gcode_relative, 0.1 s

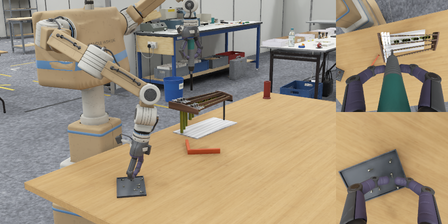R 391 -349 17, -23 -4 -97, -14 99 0, 10, tips 0 -14 130, 0 13 130. L 386 219 344, 0 0 -100, 42 91 0, 24, tips 0 22 130, 0 -19 130. Base. Camera 1088 -1554 640, -40 87 -27, 91 41 -3

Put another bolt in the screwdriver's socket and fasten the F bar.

T1 G91 G1 X-0.4 Y0.1 Z-4.5
T2 G91 G1 X0.0 Y0.0 Z0.0 A0.0 B0.0 C0.0 S8.9
